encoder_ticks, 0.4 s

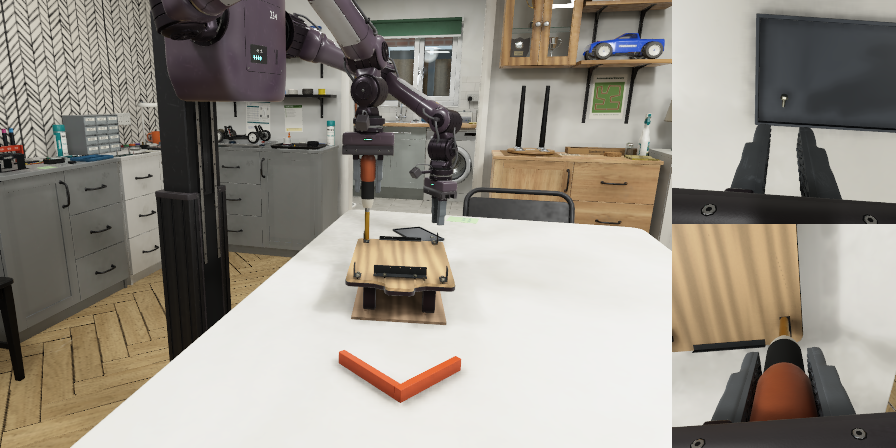R joints 104 13 -122 104 -60 6 73, 416 -34 208, 1 -2 -100, -96 -28 0, 35. L joints 65 48 -96 69 -61 -7 152, 502 341 57, 0 -1 -100, -67 74 -1, 20. Torso joints 832. Base. Camera 778 -1045 395, -39 89 -25, 92 40 1
3233,2197,663,3234,1366,2117,2878,35,2789,2592,960,2835,1352,1970,3780,20,832,0,0,2048

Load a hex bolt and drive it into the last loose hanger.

3227,2195,660,3231,1370,2114,2876,0,2790,2592,960,2835,1351,1970,3780,20,832,0,0,2048
